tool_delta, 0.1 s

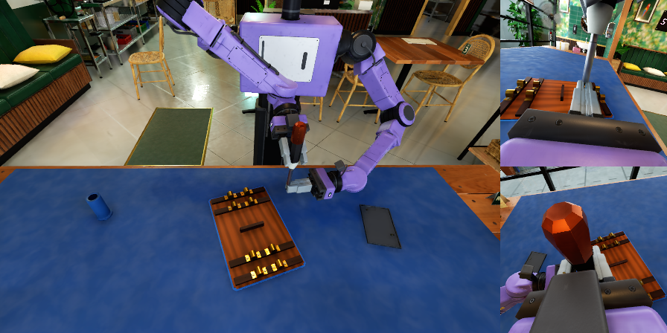R 129 400 465, 15 53 -84, -98 0 -18, 35. L 135 523 480, -99 1 -17, -17 0 99, 3. Base. Camera 634, 1 68 74, 100 -2 0

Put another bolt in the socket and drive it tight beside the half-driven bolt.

R498500501500500500491 L497501501500501500497
